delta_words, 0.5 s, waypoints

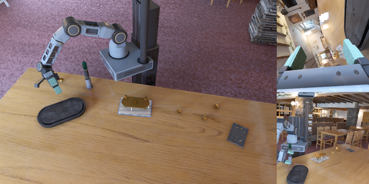R -508 920 885, 58 24 -78, -6 96 26, 94. Base. Camera 1088, 1 73 68, 100 -1 0

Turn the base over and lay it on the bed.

R left 36 down 54 away 25 tipnear 8 cw 9 tipleft 2 B500500500
